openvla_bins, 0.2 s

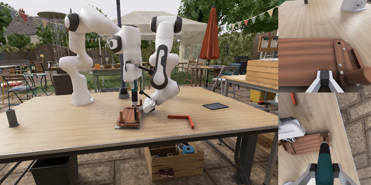R -26 -36 741, 5 97 24, -26 25 -93, 31. L 10 107 973, -83 51 22, 10 -25 96, 0. Camera 380, -3 -97 -25

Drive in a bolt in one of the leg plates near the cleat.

129 128 128 128 128 128 69 128 128 128 128 128 128 0
